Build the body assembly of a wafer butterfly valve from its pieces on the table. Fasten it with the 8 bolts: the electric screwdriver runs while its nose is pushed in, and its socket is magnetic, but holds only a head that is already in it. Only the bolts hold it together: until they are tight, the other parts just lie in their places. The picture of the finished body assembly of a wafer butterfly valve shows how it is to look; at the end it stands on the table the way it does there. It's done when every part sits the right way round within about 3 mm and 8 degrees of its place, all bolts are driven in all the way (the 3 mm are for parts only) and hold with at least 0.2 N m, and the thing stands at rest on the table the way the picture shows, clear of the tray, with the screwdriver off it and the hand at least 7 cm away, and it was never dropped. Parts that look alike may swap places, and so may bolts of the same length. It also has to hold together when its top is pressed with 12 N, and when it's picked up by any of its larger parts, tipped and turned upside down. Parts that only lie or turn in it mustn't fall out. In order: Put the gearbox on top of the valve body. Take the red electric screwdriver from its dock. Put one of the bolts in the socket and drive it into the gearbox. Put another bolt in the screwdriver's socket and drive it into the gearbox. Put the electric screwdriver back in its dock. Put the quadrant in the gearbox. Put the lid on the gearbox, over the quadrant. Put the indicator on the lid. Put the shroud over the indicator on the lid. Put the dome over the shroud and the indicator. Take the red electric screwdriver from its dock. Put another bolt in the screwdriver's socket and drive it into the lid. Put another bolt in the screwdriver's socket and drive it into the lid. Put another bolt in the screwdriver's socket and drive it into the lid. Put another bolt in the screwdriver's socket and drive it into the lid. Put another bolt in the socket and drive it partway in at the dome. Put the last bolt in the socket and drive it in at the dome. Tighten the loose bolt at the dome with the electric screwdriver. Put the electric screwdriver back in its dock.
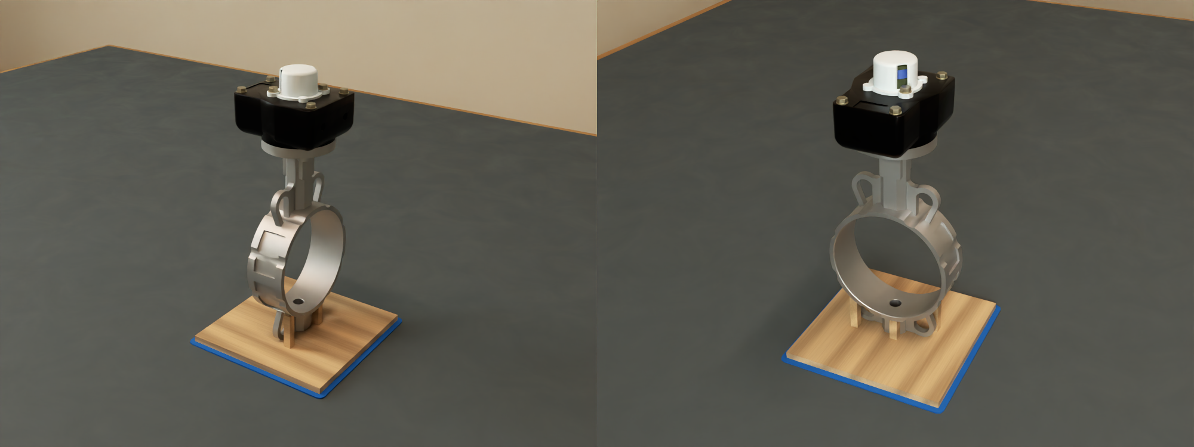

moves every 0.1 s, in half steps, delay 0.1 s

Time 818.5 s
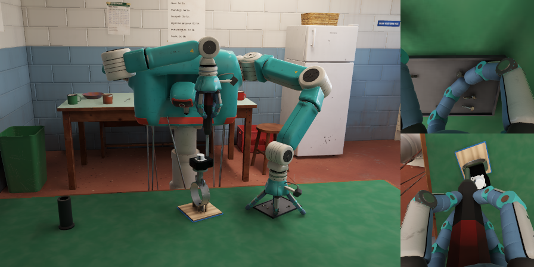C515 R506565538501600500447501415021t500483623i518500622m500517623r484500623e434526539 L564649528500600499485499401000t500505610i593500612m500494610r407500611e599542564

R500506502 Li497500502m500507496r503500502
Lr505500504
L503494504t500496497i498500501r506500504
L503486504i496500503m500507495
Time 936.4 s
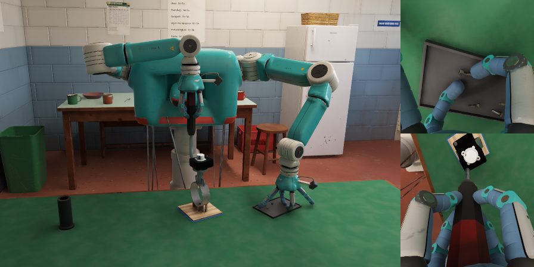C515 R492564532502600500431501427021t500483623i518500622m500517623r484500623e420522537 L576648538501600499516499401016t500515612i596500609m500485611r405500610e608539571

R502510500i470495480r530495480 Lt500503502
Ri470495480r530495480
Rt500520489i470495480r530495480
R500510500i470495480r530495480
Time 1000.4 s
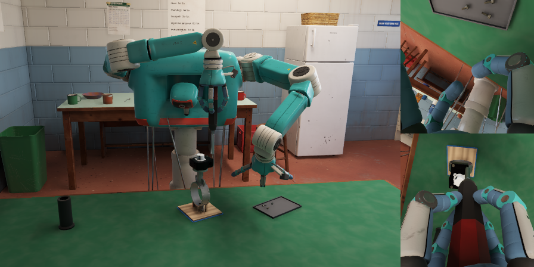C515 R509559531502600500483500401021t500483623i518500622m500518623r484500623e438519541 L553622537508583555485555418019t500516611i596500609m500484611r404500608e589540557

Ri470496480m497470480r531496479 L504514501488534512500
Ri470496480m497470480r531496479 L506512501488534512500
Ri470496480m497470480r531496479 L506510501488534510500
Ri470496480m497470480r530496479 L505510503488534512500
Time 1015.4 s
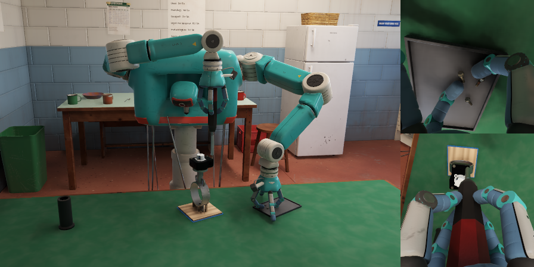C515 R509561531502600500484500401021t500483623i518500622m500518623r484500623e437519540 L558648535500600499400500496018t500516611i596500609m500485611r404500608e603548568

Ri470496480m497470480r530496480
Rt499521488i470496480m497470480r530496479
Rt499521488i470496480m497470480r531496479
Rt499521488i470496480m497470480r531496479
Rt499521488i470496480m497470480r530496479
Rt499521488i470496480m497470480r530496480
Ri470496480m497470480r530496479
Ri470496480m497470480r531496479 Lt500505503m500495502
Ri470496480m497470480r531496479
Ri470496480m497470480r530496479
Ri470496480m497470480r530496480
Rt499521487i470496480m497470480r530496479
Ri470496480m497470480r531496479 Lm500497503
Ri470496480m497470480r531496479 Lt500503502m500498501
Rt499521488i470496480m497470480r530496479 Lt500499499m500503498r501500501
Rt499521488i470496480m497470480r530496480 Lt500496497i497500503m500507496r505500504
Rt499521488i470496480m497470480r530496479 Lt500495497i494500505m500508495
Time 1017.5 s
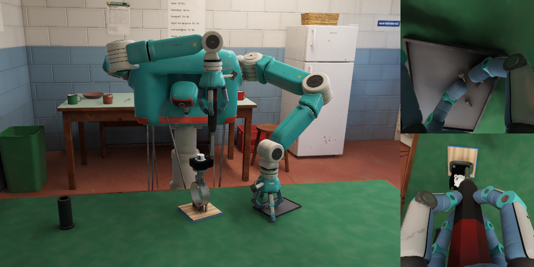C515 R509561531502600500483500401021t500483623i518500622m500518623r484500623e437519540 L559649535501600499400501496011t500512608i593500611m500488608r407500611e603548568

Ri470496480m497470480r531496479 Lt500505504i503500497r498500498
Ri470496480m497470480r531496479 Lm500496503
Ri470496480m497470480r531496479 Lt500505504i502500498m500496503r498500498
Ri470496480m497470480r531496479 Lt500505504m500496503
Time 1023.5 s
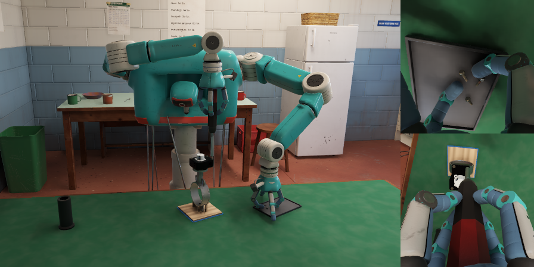C515 R509562531502600500483500401021t500483623i518500622m500518623r484500623e437520540 L559648535501600499400500496020t500516611i596500608m500484611r405500609e603548568

Rt499521488i470496480m497470480r531497479
Rt499521488i470496480m497470480r531497479 Lt500503503
Ri470496480m497470480r531497479
Ri470496480m497470480r531497479
Ri470496480m497470480r531497479 Lt500503502m500498501
Ri470497480m497470480r531497479
Ri470497480m497470480r531497479
Ri470497480m497470480r531497479
Ri470497480m497470480r531497479
Ri470497480m497470480r531497479
R500496502i470497480m497470480r531497479 Lm500499502
R500502502i470497480m497470480r531497479
R500506502i470497480m497470480r531497479 Lt500502503
R500508502i470497480m497470480r531497479 Lt500502502
R500508500i470497480m497470480r531497479
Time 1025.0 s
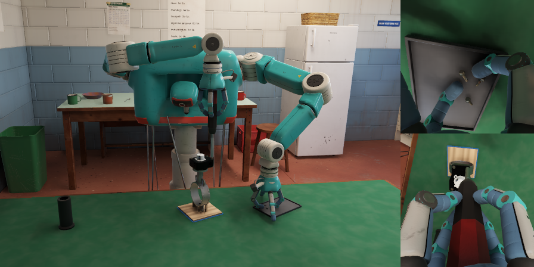C515 R509563531502600500483500401021t500483623i518500622m500518623r484500623e437521540 L559648535501600499400501496020t500516611i596500608m500484611r405500610e603548568

R502510500t499521487i470497480m497470480r530497479
Rt499521487i470497480m497470480r530497479
R502508500t499521488i470497480m497470480r530497480
R502508498t499520488i470497480m497470480r530497480
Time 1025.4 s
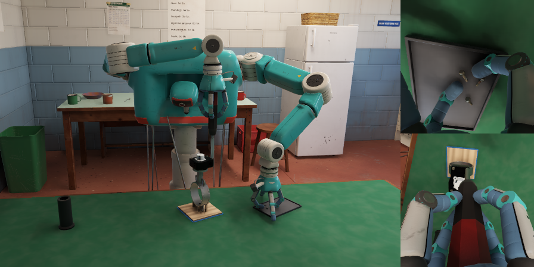C515 R509564531502600500483500401021t500483623i518500622m500518623r484500623e437521540 L559648535501600499400501496020t500516611i596500608m500484611r405500610e603548568

R500510498t499520488i470497480m497470480r529497480
Rt499520488i470497480m497470480r529497480
Rt499520488i470497480m497470480r529497480 Lt500501502
R500508500t499520488i470497480m497470480r529497480
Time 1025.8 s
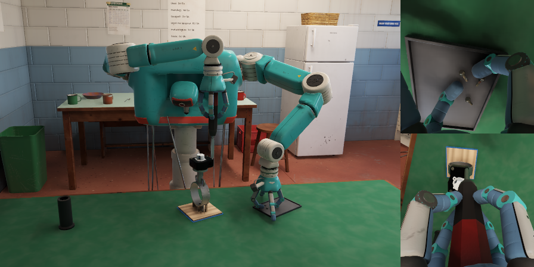C515 R510564531502600500484500401021t500483623i518500622m500518623r484500623e437522540 L559648535501600499400501496020t500516611i596500608m500484611r405500610e603548568

Rt499520488i470497480m497470480r529497480 Lm500499501
Ri470497480m497470480r529497481
Ri470497480m497470480r529497481e504538497
Ri470497480m497470480r529497481
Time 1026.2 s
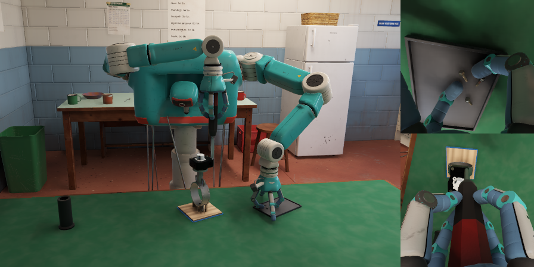C515 R510564531502600499484500401021t500483623i518500622m500518623r484500623e438524540 L558648535501600499400501496019t500516611i596500608m500483611r405500610e603548568

Ri470497480m497470480r529497481 Lt500502501
Ri470497480m497470480r529497481
Ri470497480m497470480r529497481
Ri470497480m497470480r529497481
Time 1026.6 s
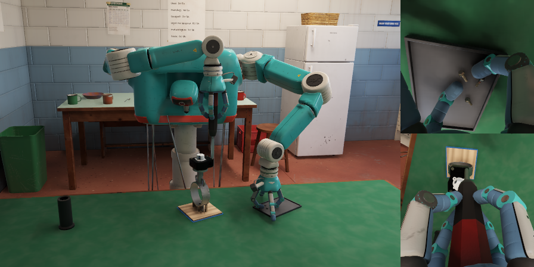C515 R510564531502600500483500401021t500483623i518500622m500518623r484500623e438526540 L558648535501600499400500496019t500516611i596500608m500484611r405500610e603547568

Ri470497480m497470480r529497481
Ri470497480m497470480r529497481
Ri470497480m497470480r529497481
Ri470497480m497470480r529497481
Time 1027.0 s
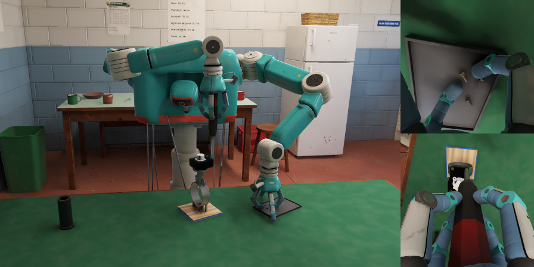C515 R510565531502600500484500401021t500483623i518500622m500518623r484500623e438526540 L558648535501600499400501496019t500516611i596500608m500484611r405500610e603547568

Ri470497480m497470480r529497481
Ri470497480m497470480r529497481 Lt500501502
Ri470497480m497470480r529497481
Ri470497480m497470480r529497481 Lm500499502
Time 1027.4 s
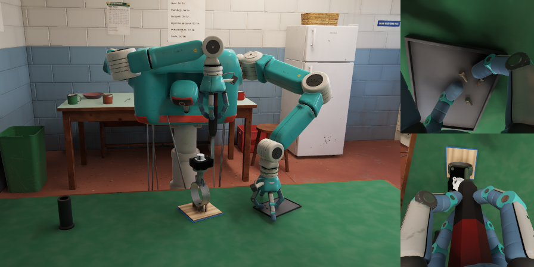C515 R510565531502600500484500401021t500483623i518500622m500518623r484500623e438526540 L558648535501600499400501496019t500516611i596500608m500484611r405500610e603547568

Ri470497480m497470480r529497481 L500502502
Ri470497480m497470480r529497481 Lm500500502
Ri470497480m497470480r529497481
Ri470497480m497470480r529497481
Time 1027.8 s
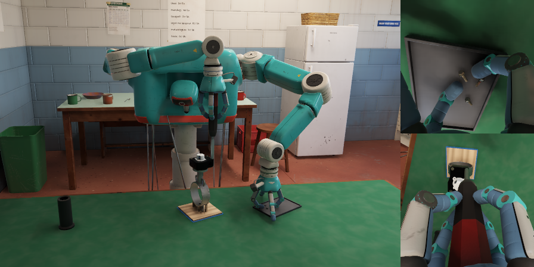C515 R510565531502600500483500401021t500483623i518500622m500518623r484500623e438526540 L558648535501600499400501496019t500516611i596500608m500484611r405500610e603547568

Ri470497480m497470480r529497481
Ri470497480m497470480r529497481
R500506500i470497480m497470480r529497481
Ri470497480m497470480r529497481
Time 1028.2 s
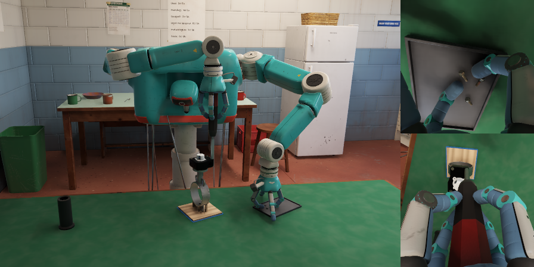C515 R510565531502600500483500401021t500483623i518500622m500518623r484500623e438526540 L558648535501600499400501496019t500516611i596500608m500484611r405500610e603547568

Ri470497480m497470480r529497481
Ri470497480m497470480r529497481
Ri470497480m497470480r529497481 Lt500500501m500501501
Ri470497480m497470480r529497481 Lt500496500m500505500
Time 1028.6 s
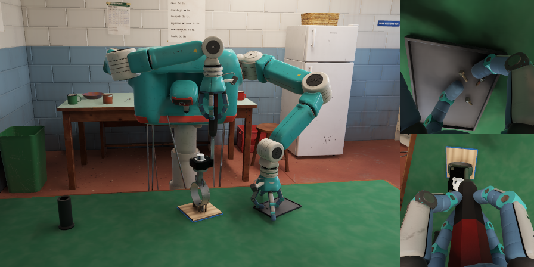C515 R510565531502600500483500401021t500483623i518500622m500518623r484500623e438526540 L558648535501600499400501496019t500516611i596500608m500484611r405500610e603547568

R500506500i470497480m497470480r529497481 Lt500495500
Ri470497480m497470480r529497481 Lm500505500
Ri470497480m497470480r529497481 Lt500496500m500505500
Ri470497480m497470480r529497481 Lt500496501
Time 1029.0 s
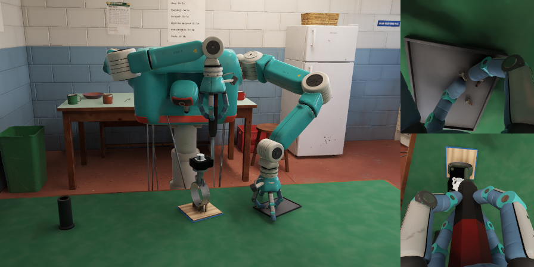C515 R510565531502600500484500401021t500483623i518500622m500518623r484500623e438526540 L558648535501600499400501496009t500511610i596500608m500489611r405500610e603547568

Ri470497480m497470480r529497481 Lt500496501m500504501
Ri470497480m497470480r529497481 Lt500496501m500504501
Ri470497480m497470480r529497481 Lt500496501m500504501
Ri470497480m497470480r529497481 Lt500501500m500501500r499500499
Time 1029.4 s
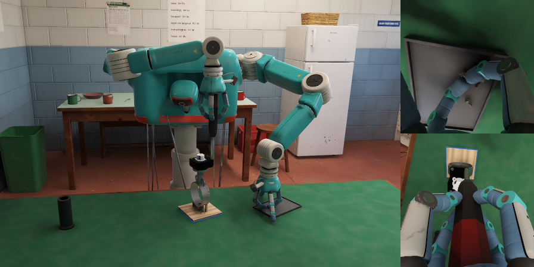C515 R510565531502600500484500401021t500483623i518500622m500518623r484500623e438526540 L558648535501600499400501496000t500506610i596500608m500494610r405500610e603547568

R500506500t499520489i470497480m497470480r529497481 Lt500498498i499500502m500504496r501500500
Rt499520489i470497480m497470480r529497481 Li497500502r502500501
Rt499520489i470497480m497470480r529497481 Lt500496498i496500503m500505497r502500502
Rt499520488i470497479m497470479r529497481 Li495500504m500506497
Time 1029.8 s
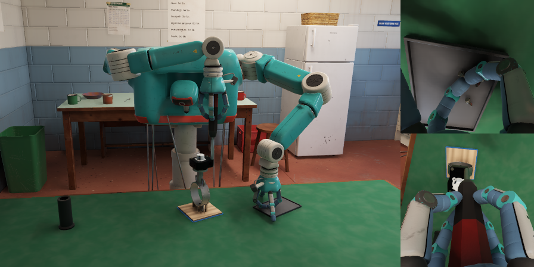C515 R510565531502600500484500401021t500483623i518500622m500518623r484500623e438526540 L558649535501600499400501496000t500506610i595500609m500494610r407500612e603548568

Rt499521488i470497480m497470480r529497481 Lt500496498r501500500
Rt499521488i470497480m497470480r529497481 Li497500502m500508495r502500501
Rt499520488i470497480m497470480r529497481 Lt500495497i496500503r502500502
Rt499520488i470497479m497470479r529497481 Li495500503m500509494r506500504
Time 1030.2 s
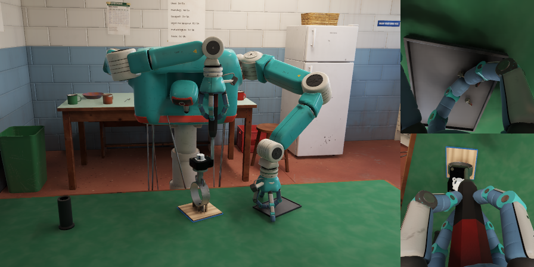C515 R510565531502600500483500401021t500483623i518500622m500518623r484500623e438526540 L558649535501600499400501496000t500505610i591500613m500494610r409500613e603547568

Rt499520488i470497479m497470479r529497481 Lt500494496i496500503m500510493
Ri470497479m497470479r529497481 L500496502i496500503m500511492
Rt499520488i470497479m497470479r529497481 L500490502t500493495i496500503r506500504
Ri470497480m497470480r529497481 L500484500t500492494i494500503m500512491
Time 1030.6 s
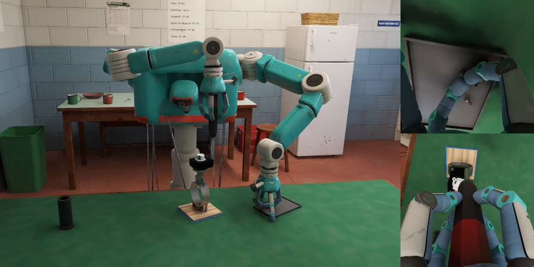C515 R510565531502600500483500401021t500483623i518500622m500518622r484500623e438526540 L558648536501600500400501496000t500505610i586500616m500495610r413500616e603547568

Rt499520489i470497480m497470480r529497481 L500480498i494500503r506500503
R498504502t499520489i470497480m497470480r529497481 L500482498i494500503r506500503
Ri470497480m497470480r529497481 Lm500512490r506500503
Rt499520488i470497480m497470480r529497481 Lr505500503
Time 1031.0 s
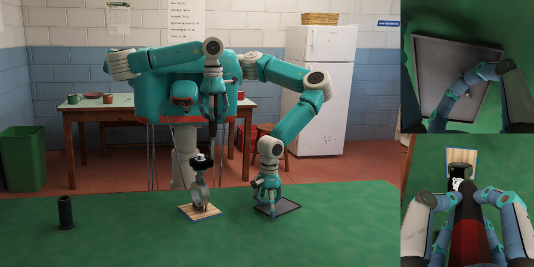C515 R510565531502600500483500401021t500483623i518500622m500518622r484500623e438526540 L558645535501600499400501496000t500505611i580500619m500495611r419500619e603545568

Rt499521488i470497480m497470480r529497481 Li497500502r505500502
Rt499521488i470497480m497470480r529497481
Rt499521488i470497480m497470480r529497481 Li497500502r502500501
Rt499520488i470497479m497470479r529497481
Rt499520488i470497479m497470479r529497481 Li498500501
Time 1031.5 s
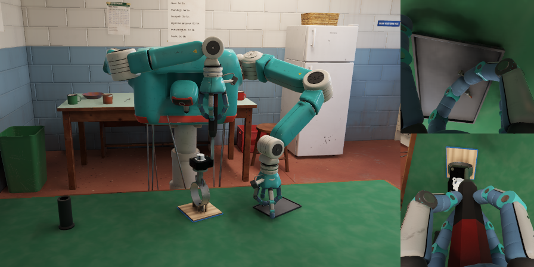C515 R510565531502600500483500401021t500483623i518500622m500518622r484500623e438526540 L558645535501600499400501496000t500505611i577500621m500495611r424500622e603545568

Rt499520488i470497480m497470480r529497481
Rt499521488i470497480m497470480r529497481
Rt499520488i470497480m497470480r529497481
Rt499520488i470497479m497470479r529497481
Rt499520488i470497479m497470479r529497481
Rt499520488i470497480m497470480r529497481
Rt499520488i470497480m497470480r529497481
Rt499520488i470497479m497470479r529497481
Rt499520488i470497479m497470479r529497481
Rt499520488i470497479m497470479r529497481
Rt499520488i470497479m497470479r529497481
Rt499520488i470497479m497470479r529497481
Ri470497480m497470480r529497482
Ri470497480m497470480r529497482
Rt499520488i470497479m497470480r529497481
Rt499520488i470497480m497470480r529497481
Rt499520488i470497480m497470480r529497481
Rt499520488i470497480m497470480r529497481
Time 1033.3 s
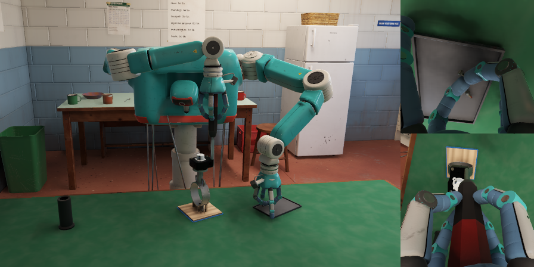C515 R510565531502600500483500401021t500483623i518500622m500518622r484500623e438526540 L558645535501600499400501496000t500505611i576500622m500495611r425500622e603545568

Rt499520488i470497480m497470480r529497481
Rt499520488i470497480m497470480r529497481
Rt499520488i470497480m497470480r529497481
Rt499520488i470497480m497470480r529497481
Rt499520488i470497480m497470480r529497481
Rt499520488i470497480m497470480r529497481
Rt499520488i470497480m497470480r529497481
Rt499520488i470497480m497470480r529497481
Rt499520488i470497480m497470480r529497481
Rt499520488i470497480m497470480r529497481
Rt499520488i470497480m497470480r529497481
Rt499520488i470497480m497470480r529497481
Rt499520488i470497480m497470480r529497481
Rt499520488i470497480m497470480r529497481 Lt500493494
Rt499520488i470497480m497470480r529497481
Rt499520488i470497480m497470480r529497481
Rt499520488i470497480m497470480r529497481
Rt499520488i470497480m497470480r529497481
Rt499520488i470497480m497470480r529497481
Rt499520488i470497480m497470480r529497481
Rt499520488i470497480m497470480r529497481
Rt499520488i470497480m497470480r529497481
Rt499520488i470497480m497470480r529497481
Rt499520488i470497480m497470480r529497481
Rt499520488i470497480m497470480r529497481
Rt499520488i470497480m497470480r529497481
Rt499520488i470497480m497470480r529497481
Rt499520488i470497480m497470480r529497481
Rt499520488i470497480m497470480r529497481
Rt499520488i470497480m497470480r529497481
Rt499520488i470497480m497470480r529497481
R500500500t499520488i470497480m497470480r529497481 L500488502
R502484500t499520488i470497480m497470480r529497481 L501464504
R502466502t499520488i470497480m497470480r529497481 L499444508496506503500
R502446502t499521488i470497480m497470480r530497480e501454504 L495440517487514504500
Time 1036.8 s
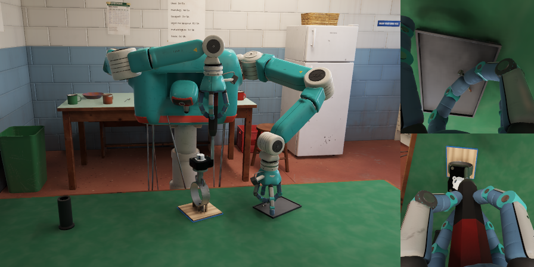C515 R510564531502600500483500401021t500483623i518500622m500518623r484500623e438525540 L559641535500600499400500496000t500505611i576500622m500495611r425500622e604543569

R498442498505498493500t499521488i470497480m497470480r530497480 L490448522481522507500
R492464489511494482500t499521488i470497480m497470480r530497480 L488462524481524507500
R486494480518490475500i470497480m497470480r530497480 L488476526483522507500
R487502474519488472500i470497480m497470480r530497480 L487476521483520507500
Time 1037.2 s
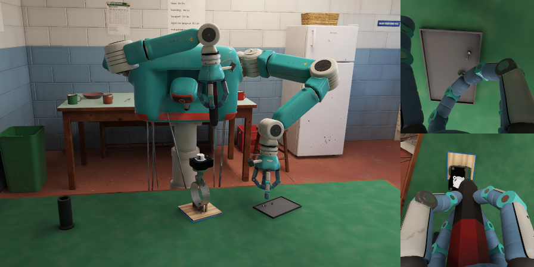C515 R509556529510599506487507401021t500483623i518500622m500518623r484500623e436520540 L556632540494599487401496512000t500505611i576500622m500495611r425500622e610536573

R488506478521490472500i470497480m497470480r530497480 L487476521481520507500
R486508480521490472500i470497480m497470480r530497480 L488478522481522507500
R486512480521488472500i470497480m497470480r530497480 L488478522483522507500
R488514476519488470500i470497480m497470480r530497480 L489480520483520507500
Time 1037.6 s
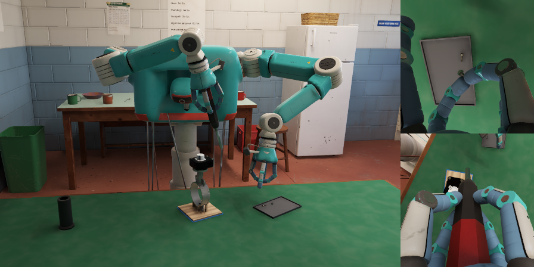C515 R507558524531592525500526404021t500483623i518500622m500518623r484500623e426531537 L553627544485595474405493530000t500505611i576500622m500495611r425500622e616534581

R490512475519490470500i470497480m497470480r530497480 L490478522481520507500
R488512478521490472500i470497480m497470480r530497480 L488478524481522507500
R488512480521490472500i470497480m497470480r530497480 L488478522483522507500
R488514480519490472500i470497480m497470480r530497480 L487480521483520507500
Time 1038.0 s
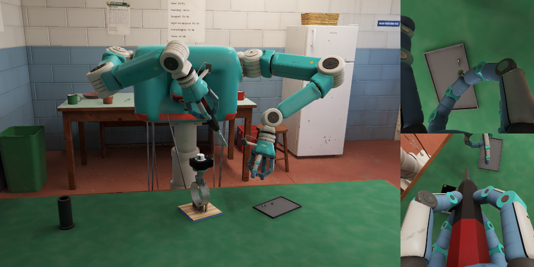C515 R505562519547578541514540409021t500483623i518500622m500518623r484500623e423540538 L551623548475590465411494546000t500505610i576500622m500495611r425500622e621534587

R490514479519488472500i470497480m497470480r530497480 L487478521483520507500
R488514480521488472500i470497480m497470480r530497480 L489478520483522507500
R489514482519490472500i470497480m497470480r530497480e513522502 L489474518481522507500e519504537
R491512483518492475500i470497480m497470480r530497480 L489474516481520507500e519510541
